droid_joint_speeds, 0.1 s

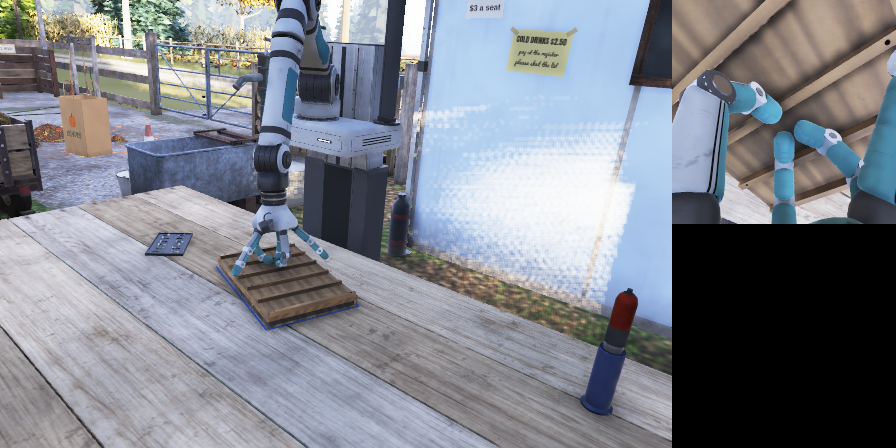R joints -31 46 109 14 19 127, 486 283 797, 4 12 -99, -32 -94 -13, 18, tips 0 -17 133, 112 -37 129, 10 13 132, -10 14 132, -112 -36 130. Torso joints 716. Base. Camera 1206 1059 1293, -72 -60 -34, -65 75 5

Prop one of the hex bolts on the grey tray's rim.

[0.02, 0.04, 0.01, 0.04, -0.04, -0.06, 0.89, 0.000, 0.000, 0.000, 0.000, 0.000, 0.000, 0.000, 0.000, 0.000, 0.000, 0.000, 0.000, 0.000, 0.000, 0.000, 0.000, 0.000, 0.000, 0.00]
